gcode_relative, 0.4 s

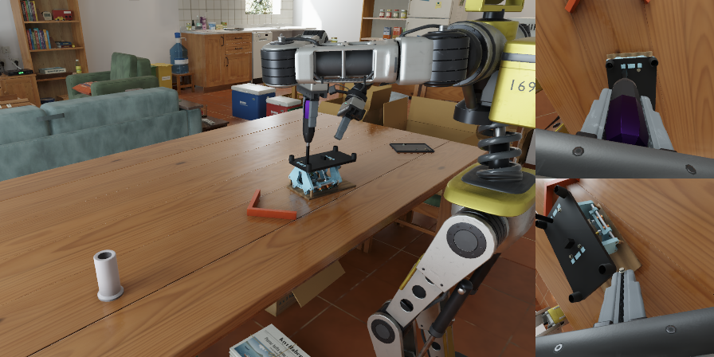R 463 -91 127, 0 60 -80, 73 -55 -41, 2. L 425 121 223, 1 1 -100, 86 -51 0, 32. Base. Camera -271 1029 520, 63 -67 -38, -73 -69 1

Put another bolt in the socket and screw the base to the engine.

T1 G91 G1 X-5.8 Y54.2 Z4.3 A3.6 B-10.2 C12.1 S0.0
T2 G91 G1 X0.1 Y0.0 Z-1.0 A0.0 B0.0 C0.0 S22.0
